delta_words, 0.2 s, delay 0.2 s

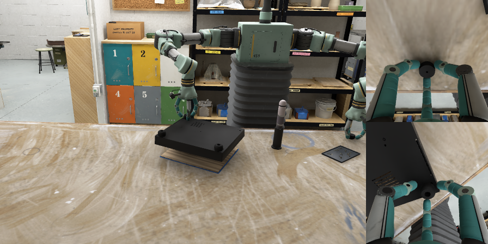R 27 522 1372, 1 100 -1, -13 1 99, 48, tips 0 -32 147, 28 16 146, -28 16 147. L 854 624 1386, 0 100 0, -89 0 -46, 37, tips 0 26 146, 22 -13 147, -24 -14 146. Base. Camera 641, 0 38 93, 100 -1 0

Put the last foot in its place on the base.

R right 0 open 1t500500500i500500500m500500500 L right 0 tipaway 0 close 7t500500500i499501499m506504500 B500500500
